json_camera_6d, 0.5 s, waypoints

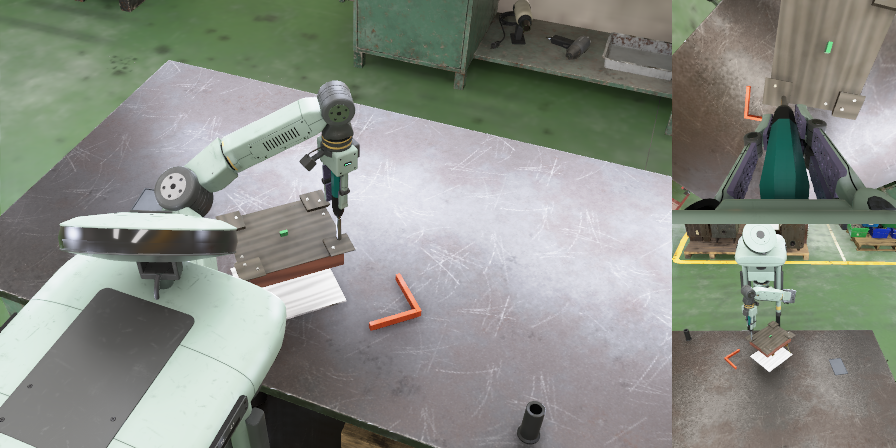R 5 -62 1696, 2 72 69, -51 -58 63, 27. Base. Camera 1448, -1 -73 -69
{"arm": {"position": [0.005, -0.062, 1.696], "rotation": [-0.858, 0.367, -0.360, -0.514, -0.583, 0.629], "gripper": 0.027}, "base": [0.000, 0.000, 0.000]}

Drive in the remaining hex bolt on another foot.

{"arm": {"position": [0.006, -0.063, 1.695], "rotation": [-0.858, 0.366, -0.360, -0.513, -0.583, 0.630], "gripper": 0.000}, "base": [0.000, 0.000, 0.000]}
